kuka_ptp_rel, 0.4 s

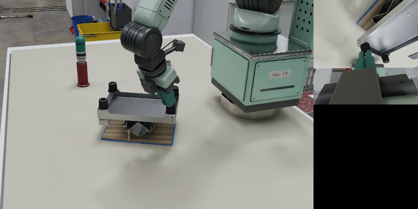R joints -31 49 -5 99 1 62 -4, 352 142 141, -42 -27 -87, 50 -86 3, 6. Camera 674 1009 591, -28 -85 -45, -95 31 2

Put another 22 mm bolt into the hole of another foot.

PTP_REL {A1 -0.09, A2 -0.06, A3 0.06, A4 -0.29, A5 0.02, A6 0.34, A7 0.13}
GRIP(0.1)
